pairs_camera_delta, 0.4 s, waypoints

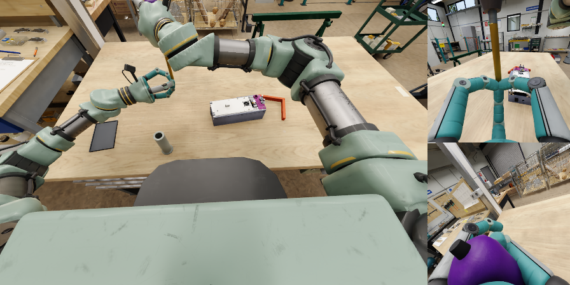R -193 -363 401, -54 -71 44, 40 25 88, 9, tips 0 0 136, -14 -8 56, 18 -12 84. L -145 -225 521, 89 -40 20, 39 48 -78, 0, tips 0 7 132, 5 -4 132, -8 -5 132. Base. Camera 536, 0 -49 -87

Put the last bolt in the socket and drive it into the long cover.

R: position x=+0 y=+1 z=+2 rotation rx=+0.4 ry=-0.2 rz=+0.1 grip=-9 thumb thumb_x=+0 thumb_y=+2 thumb_z=-1 index index_x=+25 index_y=+20 index_z=-37 middle middle_x=-41 middle_y=+14 middle_z=-63 | L: position x=+0 y=-1 z=-1 thumb thumb_x=+0 thumb_y=-2 thumb_z=-1 index index_x=-3 index_y=+2 index_z=-2 middle middle_x=+5 middle_y=+3 middle_z=-2 | base forward=+0 left=+0 turn_left=+0.0
